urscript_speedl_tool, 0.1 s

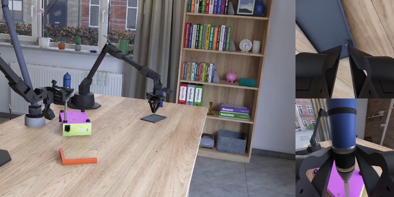R -341 321 1508, 58 -5 81, 81 0 -58, 34. L 74 503 1933, 0 100 0, -54 0 84, 12. Camera 1298, 2 22 98, 100 -7 0

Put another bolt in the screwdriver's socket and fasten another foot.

speedl(in_tool([0.000, 0.000, 0.000, 0.00, 0.00, 0.00]), a=5) # right
rq_move(141) # right
speedl(in_tool([0.000, 0.005, 0.016, 0.00, 0.00, 0.00]), a=5) # left
rq_move(209) # left
